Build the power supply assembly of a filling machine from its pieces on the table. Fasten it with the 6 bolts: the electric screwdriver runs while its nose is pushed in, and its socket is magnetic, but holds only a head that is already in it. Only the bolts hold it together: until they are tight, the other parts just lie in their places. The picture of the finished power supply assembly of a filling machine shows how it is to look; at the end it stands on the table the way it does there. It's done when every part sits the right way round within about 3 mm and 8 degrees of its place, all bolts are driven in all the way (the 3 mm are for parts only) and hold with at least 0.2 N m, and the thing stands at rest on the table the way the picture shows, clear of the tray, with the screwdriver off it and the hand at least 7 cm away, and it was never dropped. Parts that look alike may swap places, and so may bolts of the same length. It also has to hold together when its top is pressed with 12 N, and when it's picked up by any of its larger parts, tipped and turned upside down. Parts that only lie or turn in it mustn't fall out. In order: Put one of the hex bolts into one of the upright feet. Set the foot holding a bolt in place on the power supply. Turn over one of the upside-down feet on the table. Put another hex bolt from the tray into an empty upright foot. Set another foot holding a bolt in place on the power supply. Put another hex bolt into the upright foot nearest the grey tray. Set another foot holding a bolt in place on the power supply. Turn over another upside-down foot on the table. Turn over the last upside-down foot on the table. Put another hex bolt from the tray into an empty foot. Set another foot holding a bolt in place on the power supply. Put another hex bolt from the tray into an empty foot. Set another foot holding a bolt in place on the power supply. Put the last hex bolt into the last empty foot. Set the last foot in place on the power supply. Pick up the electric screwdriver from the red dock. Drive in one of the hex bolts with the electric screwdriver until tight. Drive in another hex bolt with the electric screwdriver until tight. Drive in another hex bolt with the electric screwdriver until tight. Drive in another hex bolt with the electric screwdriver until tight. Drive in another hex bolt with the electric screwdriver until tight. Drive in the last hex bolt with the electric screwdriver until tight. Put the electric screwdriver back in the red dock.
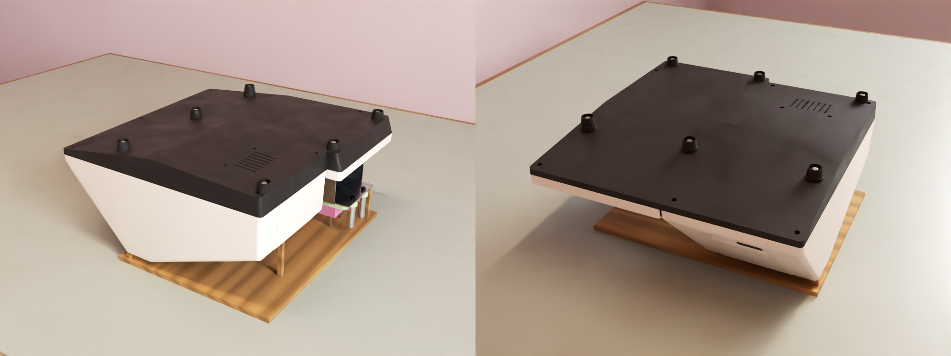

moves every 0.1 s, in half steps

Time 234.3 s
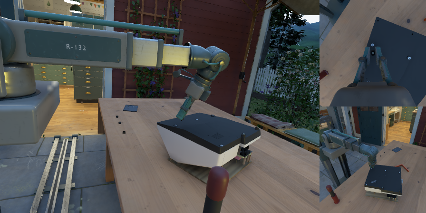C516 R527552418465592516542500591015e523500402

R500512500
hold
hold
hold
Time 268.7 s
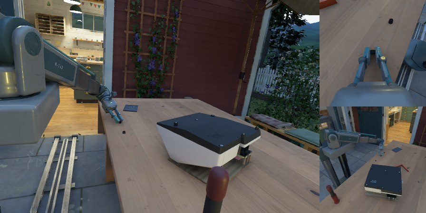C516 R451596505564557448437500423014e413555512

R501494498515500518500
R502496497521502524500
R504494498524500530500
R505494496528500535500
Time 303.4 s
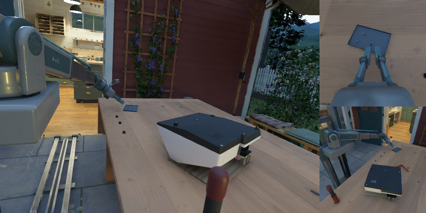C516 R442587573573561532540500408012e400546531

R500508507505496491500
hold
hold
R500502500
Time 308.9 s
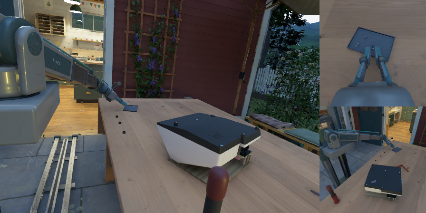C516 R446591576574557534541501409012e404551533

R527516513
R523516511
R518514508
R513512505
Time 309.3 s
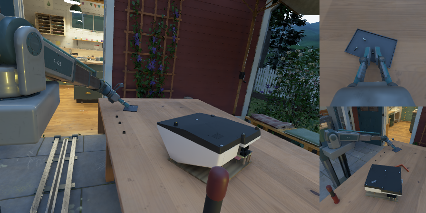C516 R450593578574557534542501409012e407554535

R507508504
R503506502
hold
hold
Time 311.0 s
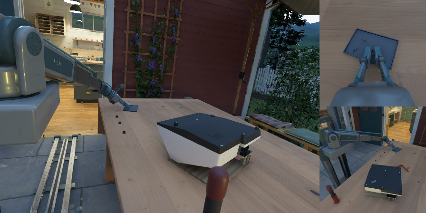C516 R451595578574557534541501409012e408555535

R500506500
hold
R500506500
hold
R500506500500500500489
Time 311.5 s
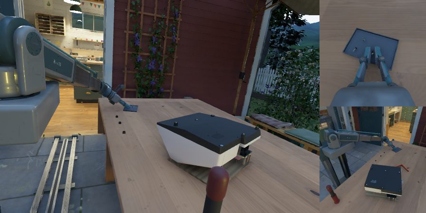C516 R451596578575557535542501409011e408556535

hold
hold
R499504502
R497502501
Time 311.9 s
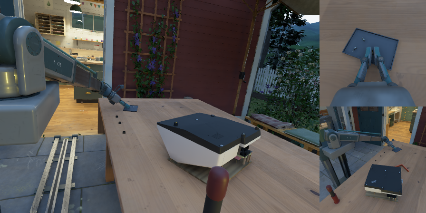C516 R451596578575557534541501409006e408556535

hold
R499504502
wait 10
R500494500
R500482500499500502500
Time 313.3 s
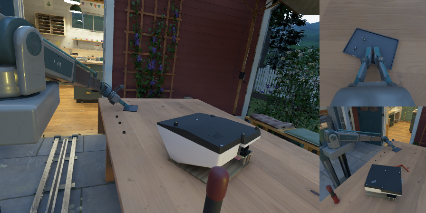C516 R451596578575557534542501409006e407556535

R500472496496504507500
R501464487495508513500
R501464475491512520500
R501466463488516528500
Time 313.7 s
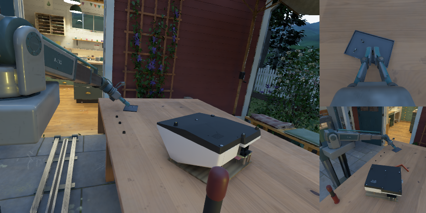C516 R451590576572563529538500407006e409549536

R499470451487518534500
R497474442486520540500
R495478437486520543500
R494480434486520543500
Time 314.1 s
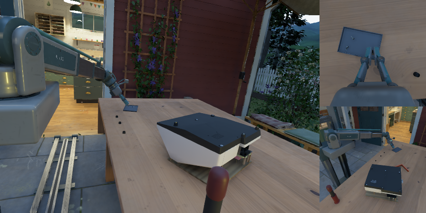C516 R451586567559579517527501404006e414537534

R493486433489520542500
R493488433489522542500
R494490431491522543500
R491488432493522544500
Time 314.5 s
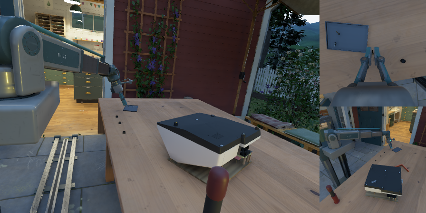C516 R449585557543590508517500402006e422529529

R492488430493522544500
R492490430495520544500
R494492431495520544500
R493492433497520545500
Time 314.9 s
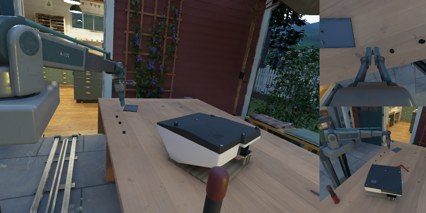C516 R448583546521598502506500400006e432524522

R494494434499522546500
R493496436500522544500
R494500439502520540500
R494502443502518536500
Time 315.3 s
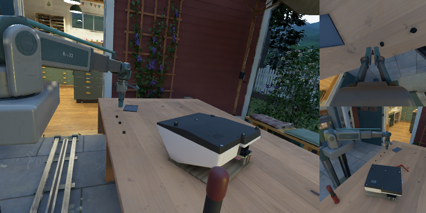C516 R447583535495600501493500400006e442522513

R494506450502514532500
R495508460502514529500
R497512470502510524500
R498514480502510520500
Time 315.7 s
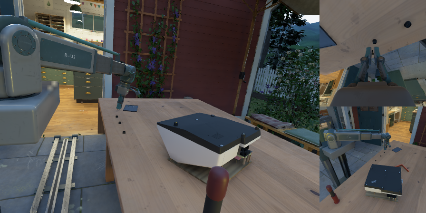C516 R446584529480598503486500401006e449524505

R498514487502506513500
R500512493502504508500
hold
R500504500
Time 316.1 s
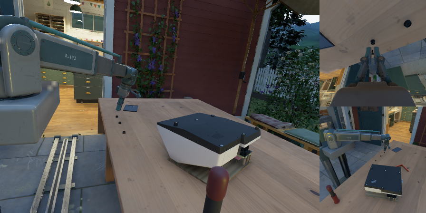C516 R446586528475597504484500401006e452526502

R500502500
hold
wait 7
R500506500
R500514500
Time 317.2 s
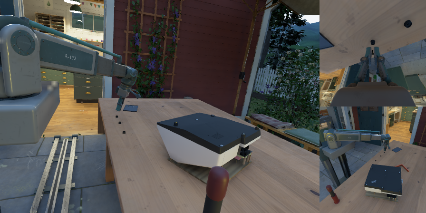C516 R446586528475597504484500401006e452526502

R498524499
R498530499
R498530499
R500530500
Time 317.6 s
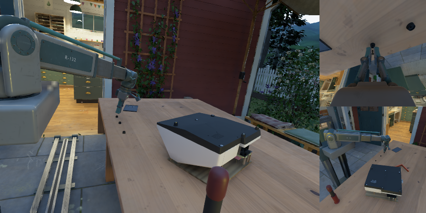C516 R446591527475597504484500401006e452530502

R502524501
R500520500
R500514500
R500510500
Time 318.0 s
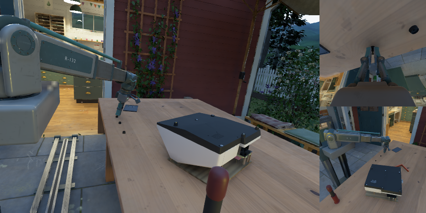C516 R446593527475597504484500401006e452533503

hold
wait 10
R499502497
hold
R499504497
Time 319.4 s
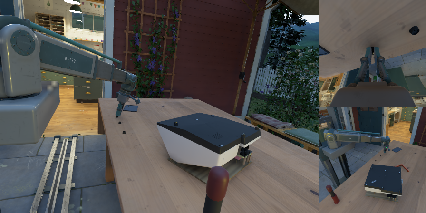C516 R446594527475597504484500401006e452534502

hold
R500504500
R500504500
R500506500
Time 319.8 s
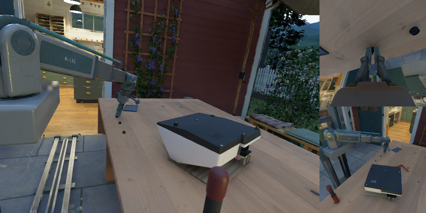C516 R446595527475597505484500401006e452534502

hold
R497502501
hold
R498500499
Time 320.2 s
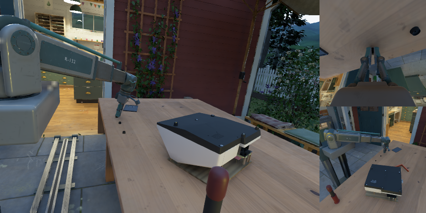C516 R446595527475597504484500401006e452534502

R501502498
R504504498
R504504500
R502504504
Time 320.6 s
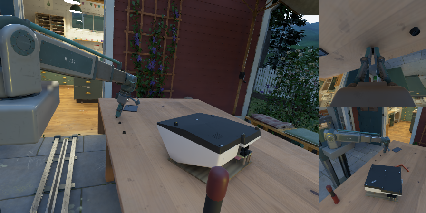C516 R446595527475597505484500401006e452535502

R501504503
hold
R500502500
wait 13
R501502503498500499520
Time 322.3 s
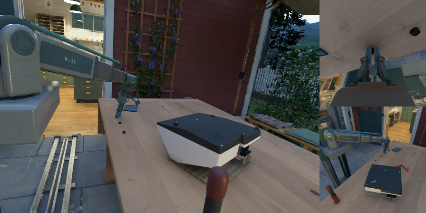C516 R446595527475597505484500401006e452535502

hold
R502500501
R500500500499500497500
R498498499500500493500
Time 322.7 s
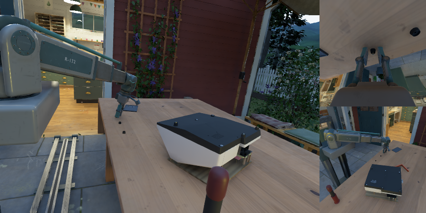C516 R446596527476597504484500401027e452535503

R497498501498500487500
R497500501496500479500
R497500501496500472500
R497502501494500466500
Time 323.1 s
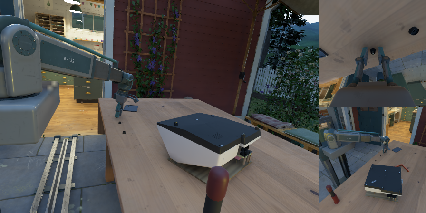C516 R446595527487599502484500401027e447534503

R495502501493500461500
R495502501493500457500
R494502503493500457500
R495500501495500458500
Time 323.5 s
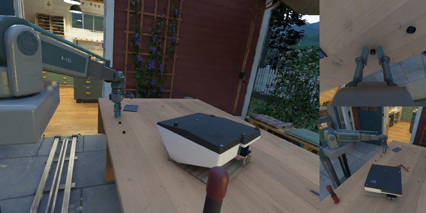C516 R445596527509600498483499401027e435533505

R495500501494500462500
R495500501494500466500
R495500501496500472500
R497500501496500475500
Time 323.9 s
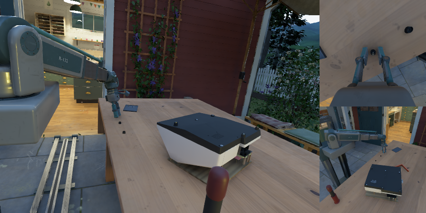C516 R444596528527596495483500401027e426535507

R497500501498500480500
R497502501498500483500
R499502502498500487500
hold
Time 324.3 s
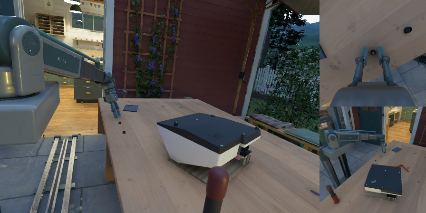C516 R444596528535593494483500401027e421537508

R500502500499500495500
hold
hold
hold
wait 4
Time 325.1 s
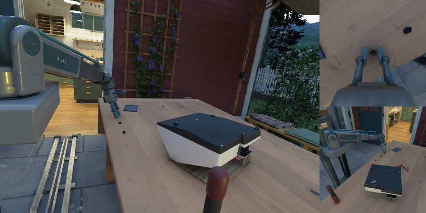C516 R444596528537593494483500401027e419537508

hold
hold
R500500500500500500485
hold
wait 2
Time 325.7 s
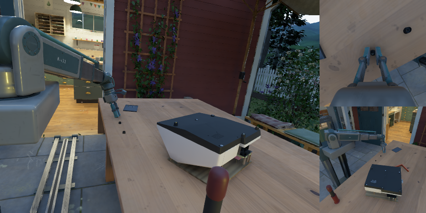C516 R444596528537593494483500401015e419537508

R500500500500500500495
R500492500
R500480500
R501476498
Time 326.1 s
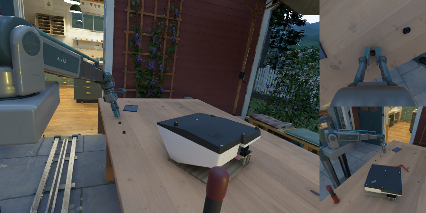C516 R444595528537593494483500401015e419536508

R501478498
R501486498
hold
hold
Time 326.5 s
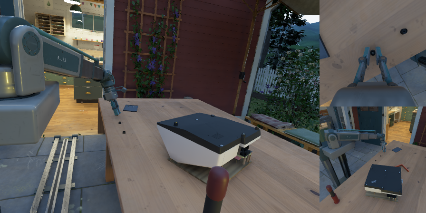C516 R444592527537593493483500401015e420534508

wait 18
R503492499500502500500
R506482497500506500500
R518468492500510500500
R531460486500516500500
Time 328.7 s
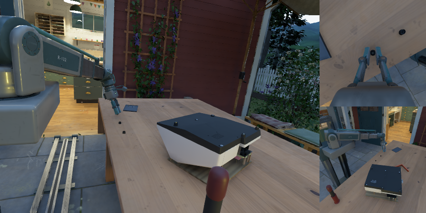C516 R444591527537593493482500402015e420532508

R551452476500522500500
R567444469500528500500
R584442463500532500500
R594442458500534500500
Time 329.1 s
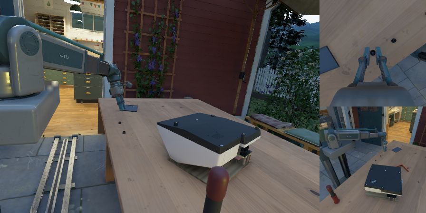C516 R454582523536593488468500405015e429525506

R602444456498536499500
R604446452498536499500
R607448451499536497500
R607450451499536497500
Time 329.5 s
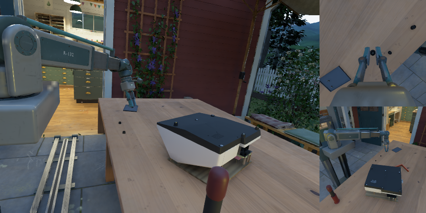C516 R470573516532593481450500413015e444518503

R607452451501538498500
R607454451500538500500
R608454450500538500500
R608454450498536499500
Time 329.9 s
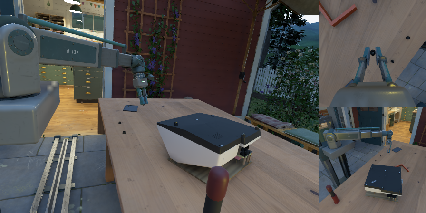C516 R485567509529593476435500424015e461511500

R608454450498536499500
R607456451498536499500
R609460452498538499500
R609462452498538499500
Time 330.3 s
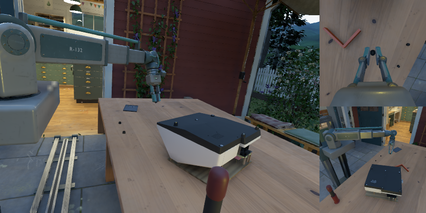C516 R504559500522593470420500440015e479505497

R611466449498538499500
R612468447500536500500
R613470445500536500500
R615470446501536498500
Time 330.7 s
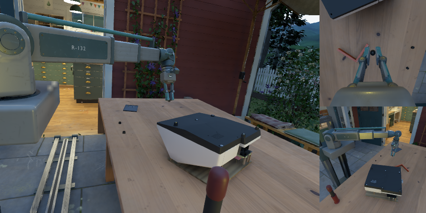C516 R522554492515593466409500458015e498501492

R614470448498536499500
R615470449498538499500
R614474448500538500500
R613480450500538500500
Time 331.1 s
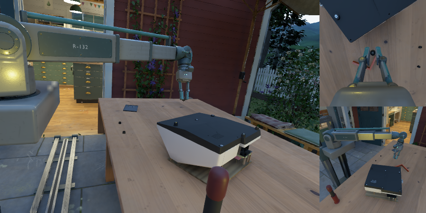C516 R540549484508592463403500477015e518497488

R611488449501536498500
R610492451500536500500
R605500455500534500500
R599506461500532500500
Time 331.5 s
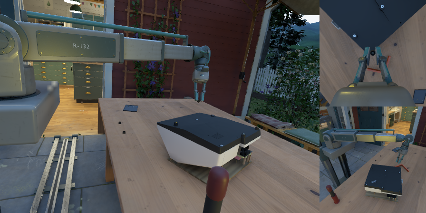C516 R557547476501593462400499497015e538495482

R587516465498528499500
R573524471498524499500
R555530477501518498500
R537532484501514498500
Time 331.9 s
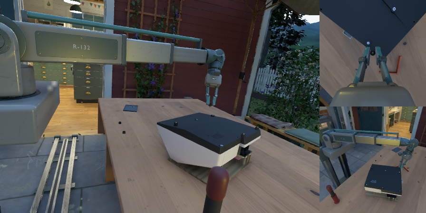C516 R569551471495592462401500511015e552498478

R521526492501510498500
R511520497500508500500
R505514499
hold
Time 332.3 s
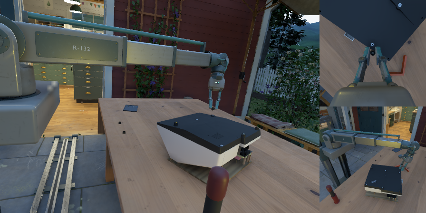C516 R572554470494593463401500516015e555501477

hold
hold
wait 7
R499502495
R499504486
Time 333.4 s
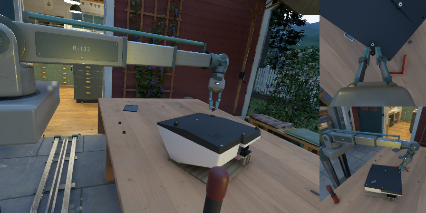C516 R572555470494593463401500517015e556502477

R499508478
R498508476
R497508477
R498510483
